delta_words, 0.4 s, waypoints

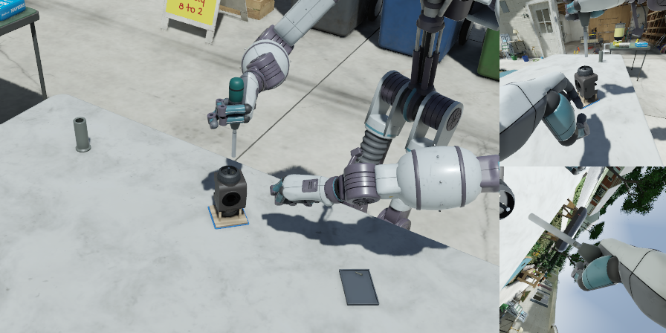R -68 769 1243, -90 -1 -43, 43 -4 -90, 0, tips 48 76 128, 30 48 84, 8 47 83. L 161 1006 1209, -13 86 48, 99 15 0, 3, tips 24 -41 133, 27 -75 135, 9 -53 92. Base. Camera 1112, 3 60 80, 100 -5 0

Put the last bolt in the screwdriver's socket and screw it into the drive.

R right 0 tipaway 0t499504497i501507489m500508490 L right 53 up 18 away 1 tipnear 3 cw 18 tipleft 3 open 1t500500501i500500500m500499501 B500500500
